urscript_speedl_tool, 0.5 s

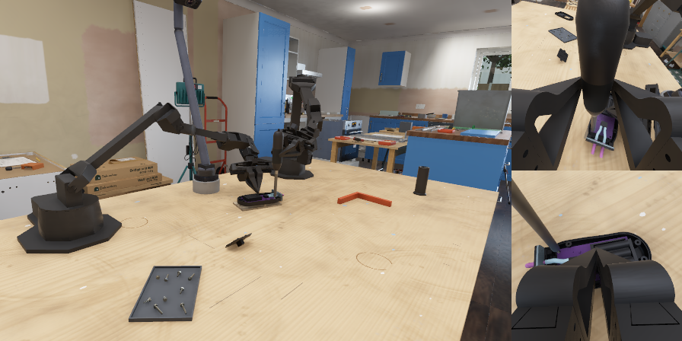R 18 291 941, 25 69 -68, -94 1 -34, 0. L 76 158 916, -68 43 -59, -69 -11 72, 32. Camera 337, 1 23 97, 100 -4 0

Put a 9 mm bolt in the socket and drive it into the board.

speedl(in_tool([0.000, 0.000, 0.000, 0.00, 0.00, 0.00]), a=5) # right
rq_move(255) # right
speedl(in_tool([-0.006, -0.002, 0.005, 0.00, 0.00, 0.00]), a=5) # left
rq_move(150) # left
